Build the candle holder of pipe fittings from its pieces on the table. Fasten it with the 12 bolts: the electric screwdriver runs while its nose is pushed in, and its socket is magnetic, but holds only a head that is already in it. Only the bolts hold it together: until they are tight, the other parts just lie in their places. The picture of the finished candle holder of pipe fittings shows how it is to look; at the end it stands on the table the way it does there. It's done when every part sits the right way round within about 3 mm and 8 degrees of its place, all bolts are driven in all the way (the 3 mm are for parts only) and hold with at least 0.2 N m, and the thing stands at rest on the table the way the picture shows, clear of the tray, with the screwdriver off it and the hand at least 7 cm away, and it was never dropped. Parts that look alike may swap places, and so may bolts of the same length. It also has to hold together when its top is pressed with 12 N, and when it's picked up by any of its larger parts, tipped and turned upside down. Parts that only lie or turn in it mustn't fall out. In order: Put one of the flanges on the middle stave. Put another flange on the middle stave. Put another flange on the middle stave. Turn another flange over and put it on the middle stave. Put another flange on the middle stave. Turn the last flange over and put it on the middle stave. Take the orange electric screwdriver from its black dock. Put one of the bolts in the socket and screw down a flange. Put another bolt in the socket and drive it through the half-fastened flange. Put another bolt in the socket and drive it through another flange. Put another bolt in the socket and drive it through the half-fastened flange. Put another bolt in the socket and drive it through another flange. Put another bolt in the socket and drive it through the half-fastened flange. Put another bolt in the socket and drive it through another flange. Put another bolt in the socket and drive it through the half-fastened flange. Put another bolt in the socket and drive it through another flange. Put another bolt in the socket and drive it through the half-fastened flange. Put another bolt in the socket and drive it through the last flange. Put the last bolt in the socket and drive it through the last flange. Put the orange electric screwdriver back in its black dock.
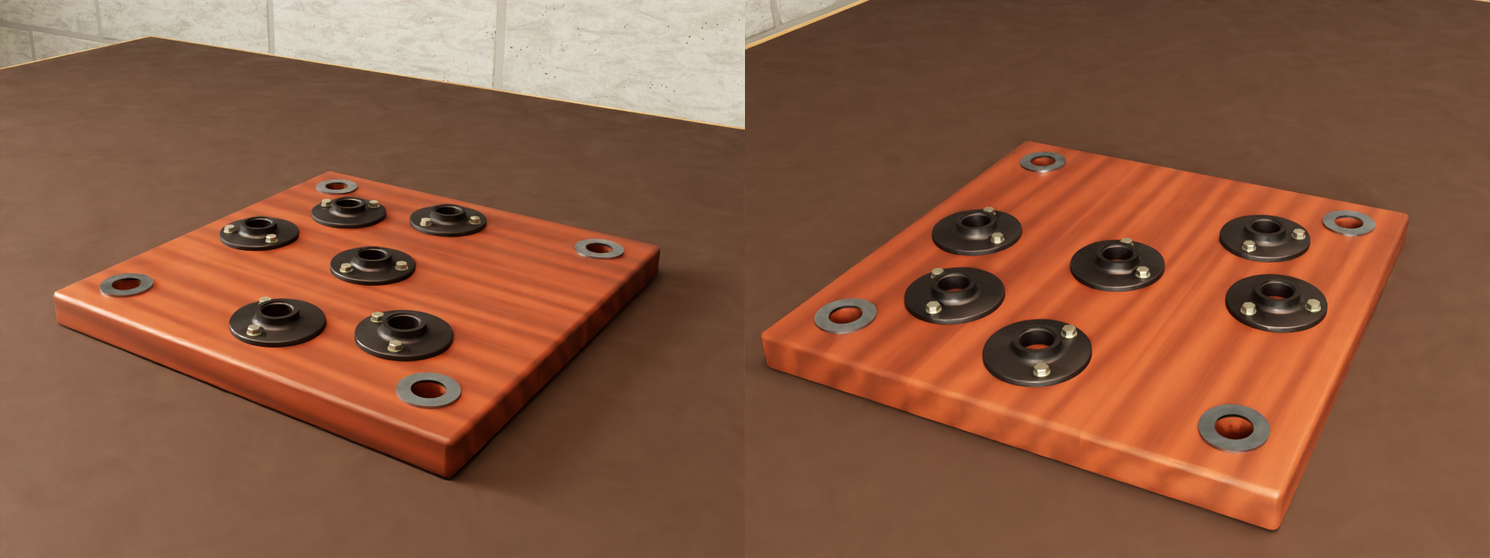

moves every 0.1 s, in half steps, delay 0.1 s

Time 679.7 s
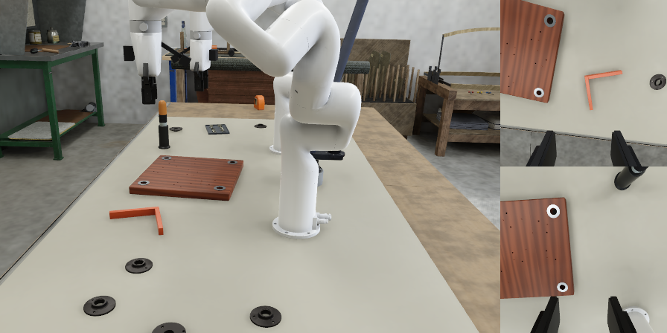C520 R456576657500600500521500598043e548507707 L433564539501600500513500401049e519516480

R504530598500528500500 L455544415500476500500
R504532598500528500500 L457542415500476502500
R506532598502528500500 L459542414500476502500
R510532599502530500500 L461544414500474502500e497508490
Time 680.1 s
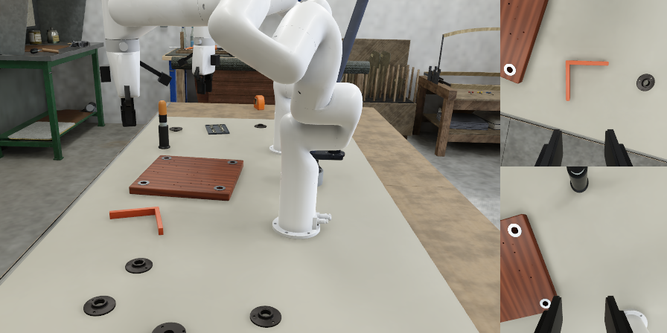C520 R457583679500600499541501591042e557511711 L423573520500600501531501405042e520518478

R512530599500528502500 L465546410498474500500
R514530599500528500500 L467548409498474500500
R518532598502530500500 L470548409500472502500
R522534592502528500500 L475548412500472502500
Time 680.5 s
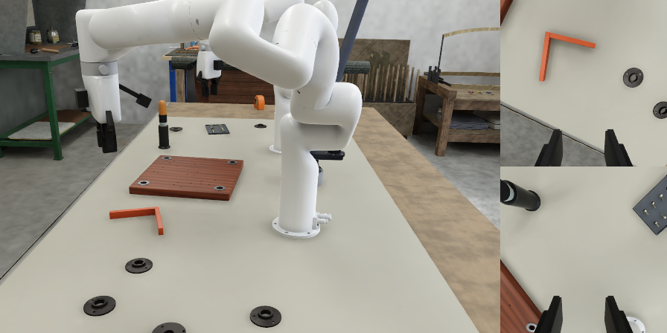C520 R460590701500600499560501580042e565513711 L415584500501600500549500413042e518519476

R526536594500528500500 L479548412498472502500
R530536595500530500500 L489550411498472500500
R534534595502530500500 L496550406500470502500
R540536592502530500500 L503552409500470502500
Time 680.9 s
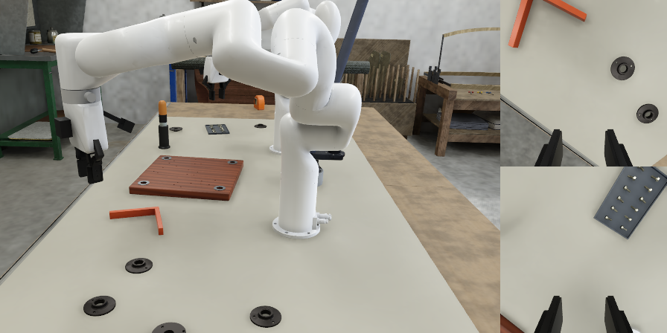C520 R466598722500600499577501564042e569515708 L411595480501600500567500426042e517522473

R543534589502530502500 L511554410500470500500
R549532583502528502500 L522552415498472500500
R556534580500528500500 L534552415498470502500
R562532573500528500500 L538552419500470502500
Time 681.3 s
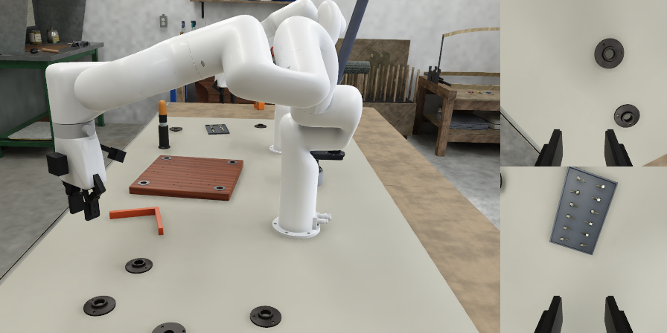C520 R477606741499600500589501546042e572515703 L415607461501600500582499443042e519525469

R567530572502528500500 L538552419500470500500
R567528568502526500500e508502485 L537554423500472500500
R571530572502528500500 L533558429500474500500
R567528572502526500500 L526562448498482500500
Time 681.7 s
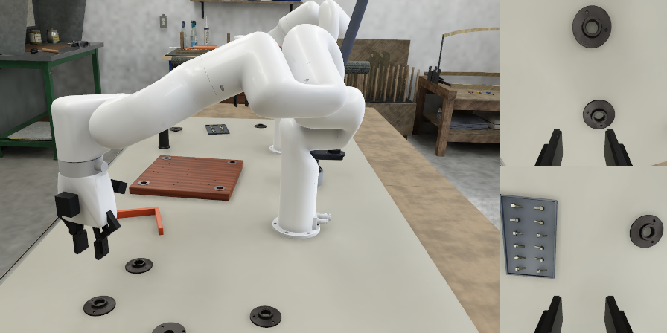C520 R492613757499600499597501526042e574515699 L423619443501600501593500463042e523529465

R570532574500528500500 L512564470498488502500
R569534572502528500500 L508564483
R562542563502524500500 L505558491500498500500
R544550549502518500500 L500542500500498500500
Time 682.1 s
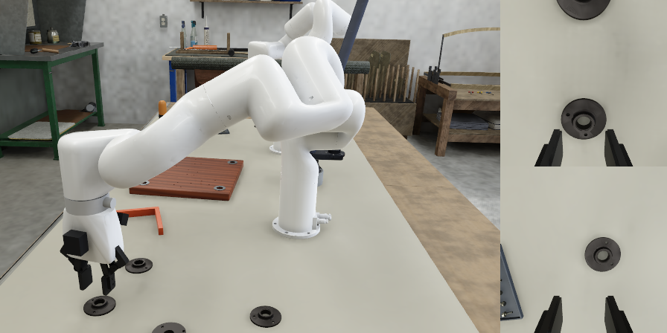C520 R508620772500600500600500505042e571513699 L426633436500600501596500471042e524534461

R531556534502512500500e470496538 L500524500
R514558518502506500500 L500508500
R505554507 L500502500
R498542500
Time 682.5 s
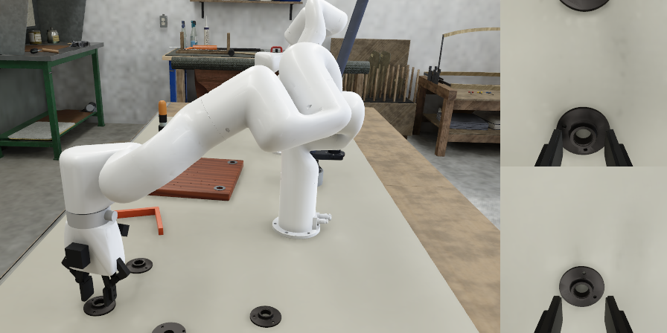C520 R514633779500600499600500497042e565512707 L426637436500600500596500471042e522537459

R498526498
hold
hold
hold
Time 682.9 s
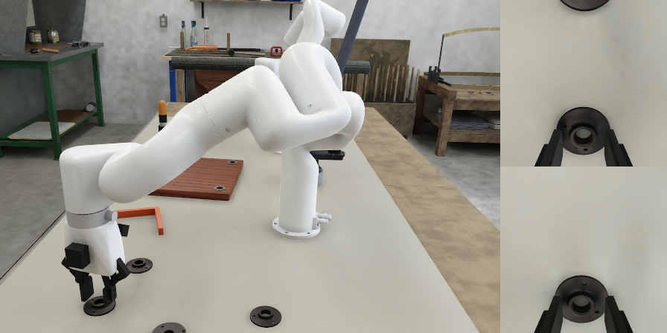C520 R514638778500600500600500497042e563513712 L426637436500600500596500471042e522537459

hold
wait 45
L500504500
L500508500498500500500
L500510502
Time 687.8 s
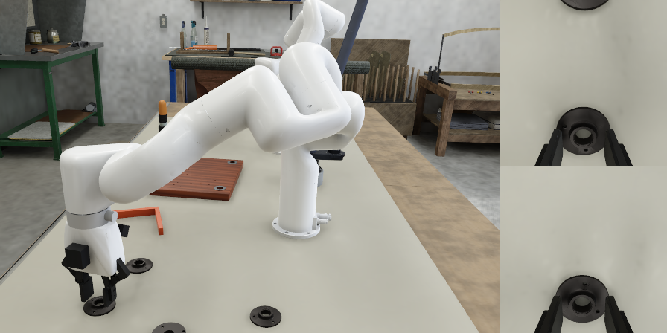C520 R514637778500600500600500497042e563513711 L426638436500600500596500471042e522537459

L498508502
hold
hold
hold
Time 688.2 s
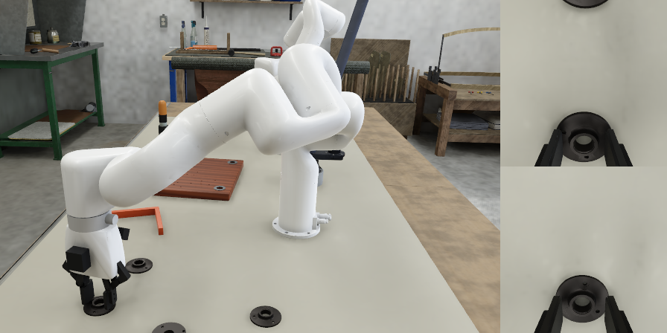C520 R514637778500600500600500497042e563513711 L426639436500600500596500471042e522538459

L500500500500500500475
hold
hold
hold
hold
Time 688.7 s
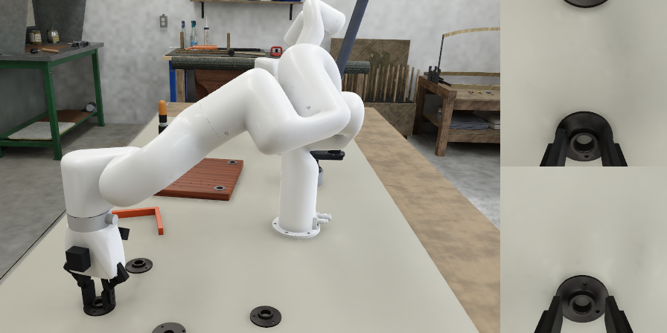C520 R514637778500600500600500497042e563513711 L426639436500600500596500471030e522538459

hold
hold
hold
hold
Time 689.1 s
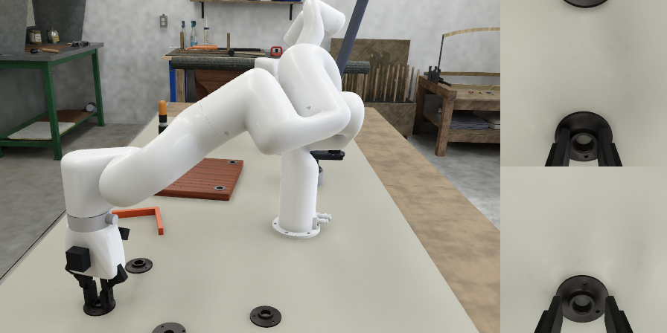C520 R514637778500600500600500497042e563513711 L426639436500600500596500471027e522538459

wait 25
L500496500
L500486500
L500468498
L498444500
L496430513
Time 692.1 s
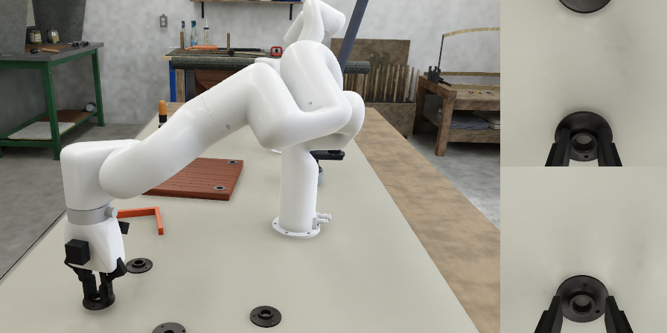C520 R514637778500600500600500497042e563513711 L426635436500600499596500471027e523536459

L487430540
L478444569
L473464588
L470482597e479476523
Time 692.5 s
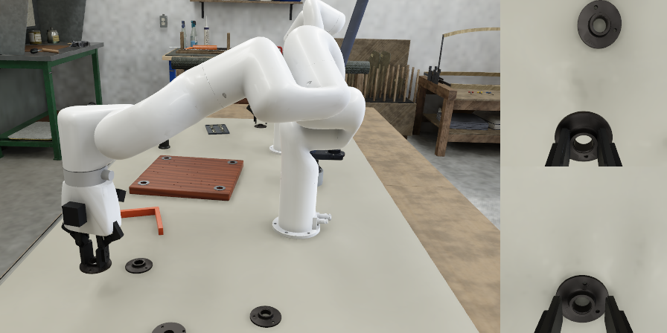C520 R514637778500600500600500497042e563513711 L423621447500600499596500472027e524529464

L470494598
L470496598500498500500
L474500598
L474500598
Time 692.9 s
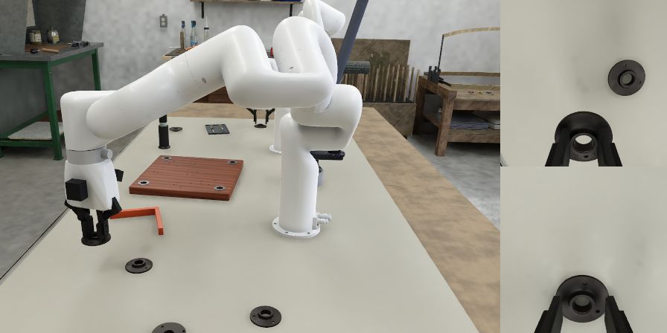C520 R514637778500600500600500497042e563513711 L416619469500600499596499472027e518525469

L476500602
L483500603
L493500604
L502500598502498502500
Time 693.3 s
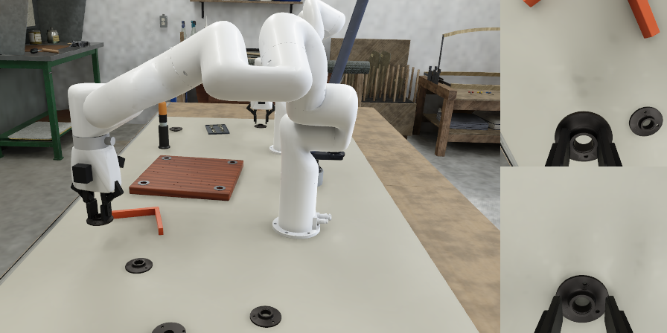C520 R514637778500600500600500497042e563513711 L412619492500600499596499472027e512524473

L510498597
L514496599e488480530
L521496600500500500500
L526498597
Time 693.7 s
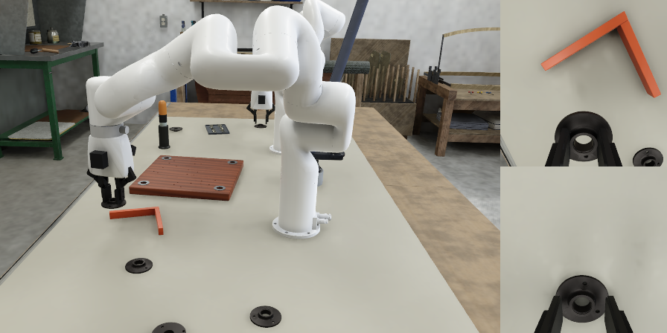C520 R514637778500600500600500497042e563513711 L415619514500600500596500473027e508520478

L536498594500498498500
L540496594
L544498591
L545500589
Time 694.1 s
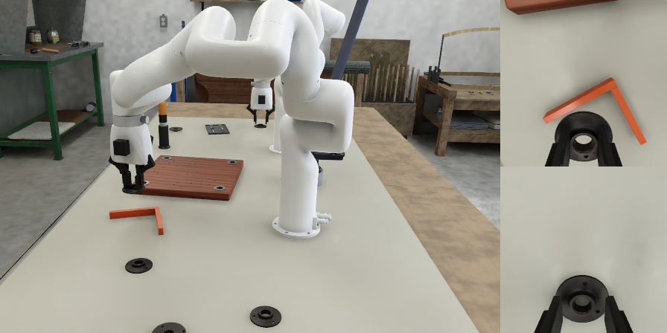C520 R514637778500600500600500497042e563513711 L423618534500600500597499474027e507517484

L550498593
L552498590
L549500589
L547500587502498500500
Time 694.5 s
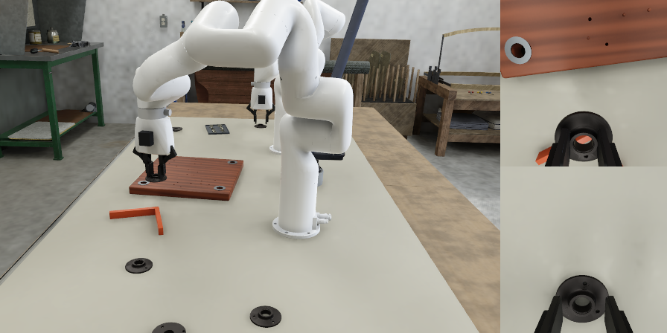C520 R514637778500600500600500497042e563513711 L434618555501600499597499474027e507513491

L545500589e486492532
L545506585500500500500
L537518568
L526532549
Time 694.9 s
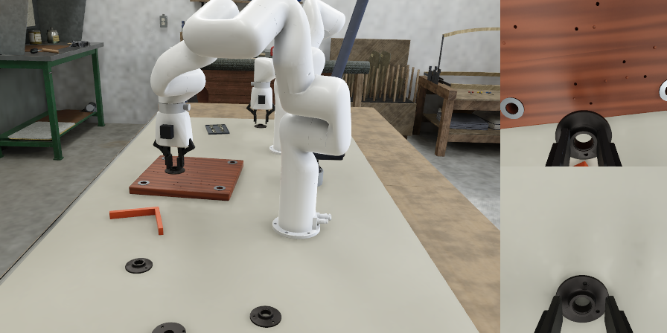C520 R514637778500600500600500497042e563513711 L444619574501600500597499475026e504511499

L514544529
L506546513
L500540504
L498528500
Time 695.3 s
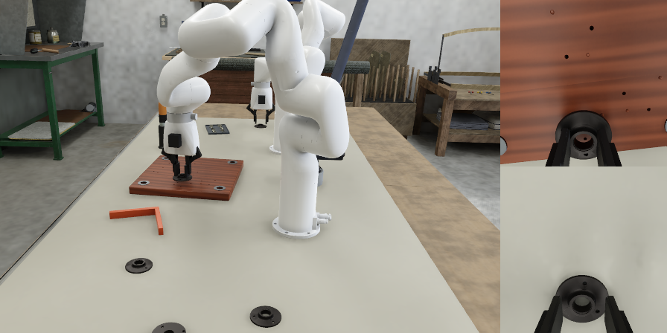C520 R514637778500600500600500497042e563513711 L447629579501600499597499475026e499511507

hold
hold
hold
hold
L500500500
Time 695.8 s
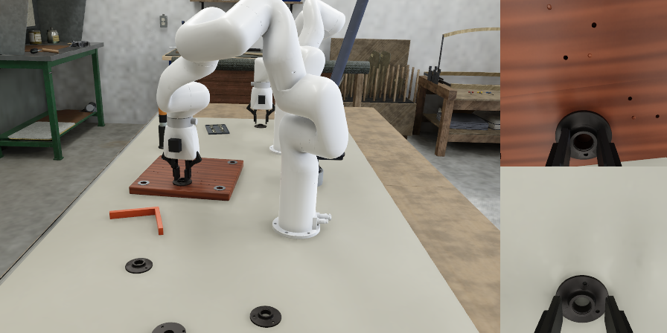C520 R514637778500600500600500497042e563513711 L447631579501600500597499475026e497512508

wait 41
L500502500
L500506500498498500500
L500508500
L500506500
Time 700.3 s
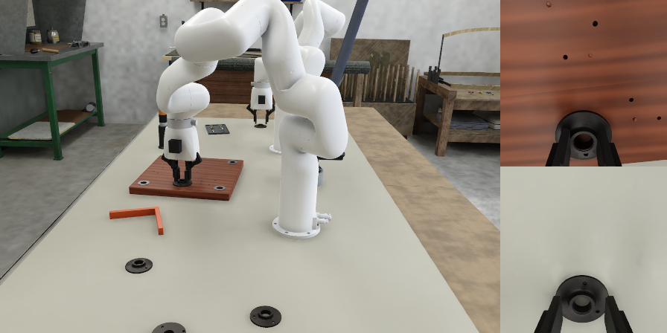C520 R514637778500600500600500497042e563513711 L447632579501600499597499476026e496512508

L500506500
hold
hold
hold
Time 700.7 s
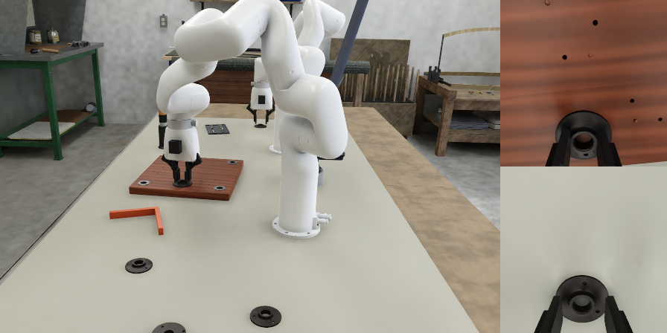C520 R514637778500600500600500497042e563513711 L447633579501600499597499476026e496512508

hold
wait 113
L498504500500500500516
hold
hold
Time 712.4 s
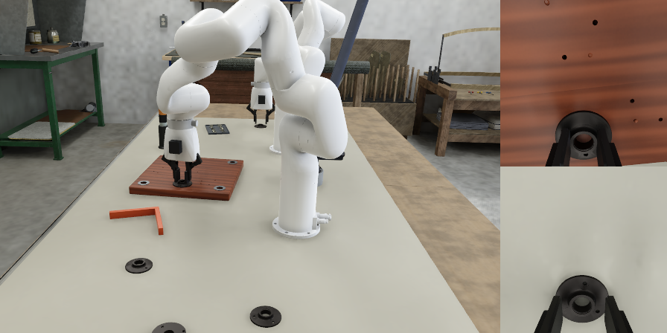C520 R514637778500600500600500497042e563513711 L447633579500600499597499476026e496512509

L502502500
hold
L500492500
L498478500
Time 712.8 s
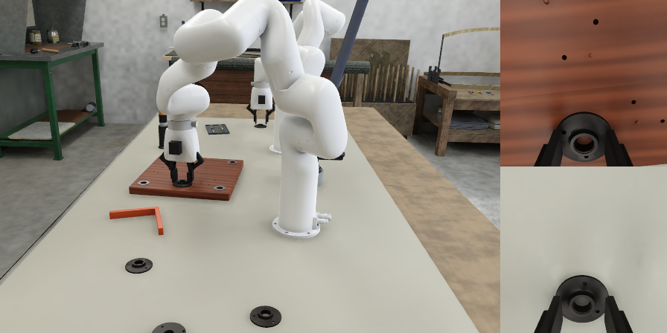C520 R514637778500600500600500497042e563513711 L447633579500600499597499476042e496512509

L500456496
L500438488500498500500
L497438462500494500500
L493452428500490498500e544504430
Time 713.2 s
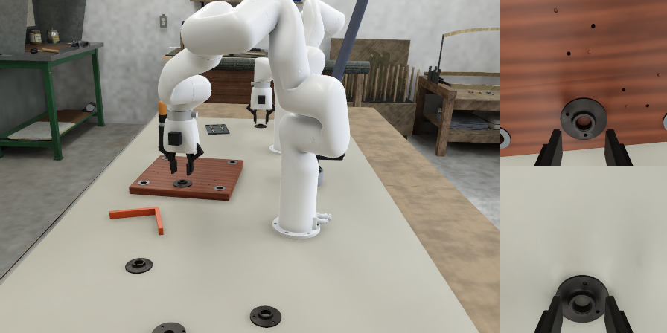C520 R514637778500600500600500497042e563513711 L447624578500600499597500476042e503510506

L489472409500488498500
L490490401500486498500
L491502398500486498500
L489506397500486498500e540518447
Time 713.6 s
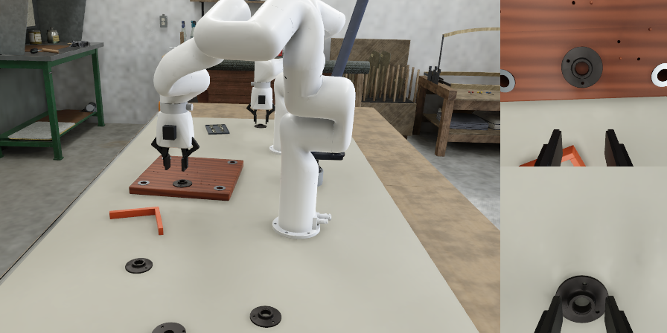C520 R514637778500600500600500497042e563513712 L445617560500600500599500485042e512511491

R500500500 L492504400500486498500
L494504400498484500500
L494504402498486500500e544516466
L493506396500486500500
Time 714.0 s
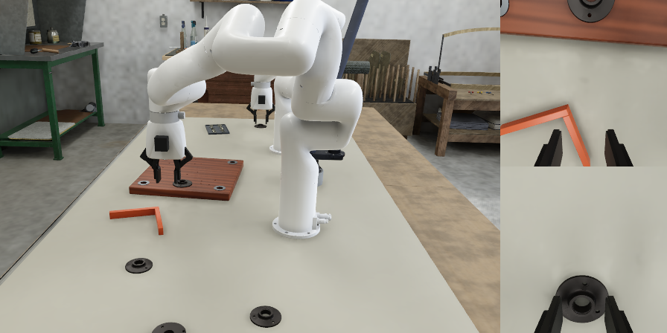C520 R514637778500600500600500497042e563513712 L443618538500600500600500496042e522515481

L491504398500486500500
L494506400500486498500
L492506400500486500500e529510488
L492506402498486500500
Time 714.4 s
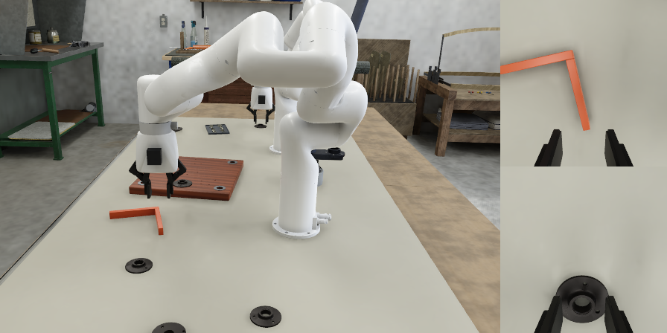C520 R514637778500600500600500497042e563513711 L441619515500600500600500507042e531518476

L490506401498486500500
L492508400500486500500e513510490
L492510404500486500500
L490512404500486500500
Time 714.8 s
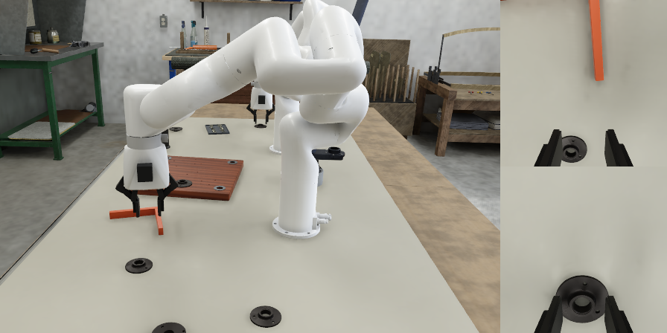C520 R514637778500600500600500497042e563513711 L439621493500600501598500517042e536520473

L492522418500488500500
L494538436498490500500
L495550462498494500500e481518480
L499556476
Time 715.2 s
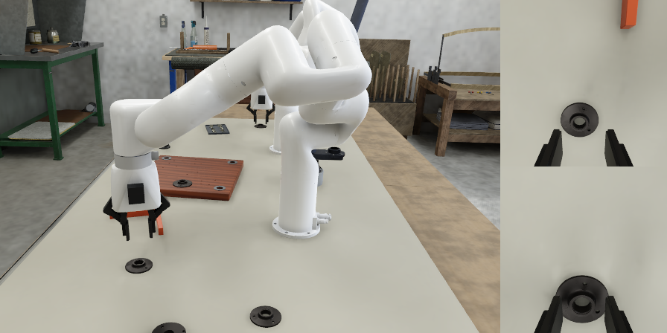C520 R514637778500600500600500497042e563513712 L437626475500600501596499526042e534522471

L501552490
L498536500
L500518504
hold
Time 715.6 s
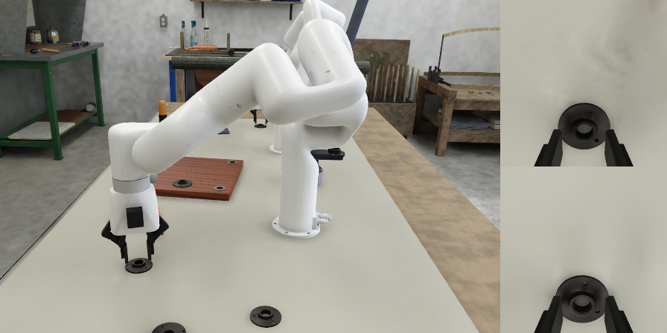C520 R514637778500600500600500497042e563513712 L437637472501600500596499528042e530526467

L500500500
hold
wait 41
L500502502
L500506502
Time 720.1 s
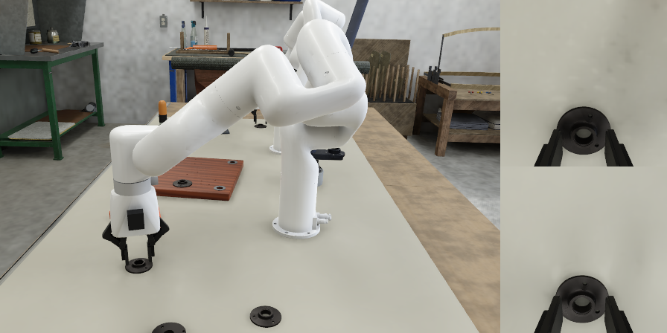C520 R514637778500600500600500497042e563513711 L437637472500600500596500527042e530526467

L500508502
L498508500
L498506500
hold
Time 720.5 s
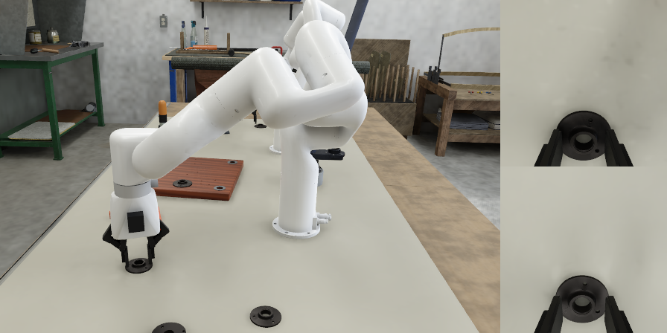C520 R514637778500600500600500497042e563513711 L437639472500600500596500527042e529527466

hold
L500500500500500502475
hold
hold
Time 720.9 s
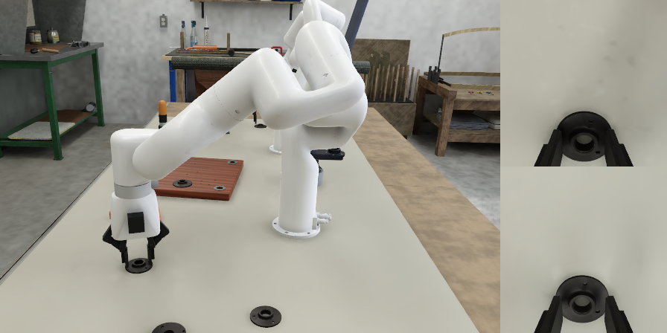C520 R514637778500600500600500497042e563513711 L437639472500600500596500527041e529527466

hold
hold
hold
hold
